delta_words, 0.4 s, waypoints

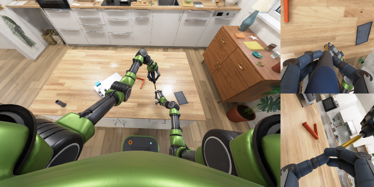R 151 790 473, -47 3 88, 20 -97 14, 0, tips 0 -5 129, 12 3 130, -12 5 131. L 124 658 523, 22 92 -32, 96 -27 -11, 18, tips 0 17 144, 12 -18 146, -12 -20 146. Base. Camera 876, 0 87 50, 100 0 0

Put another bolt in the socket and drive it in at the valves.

R right 0t500505497i500498499m500494495 L right 2 down 7 near 3 close 15t500473487i500522491m500527489 B500500500
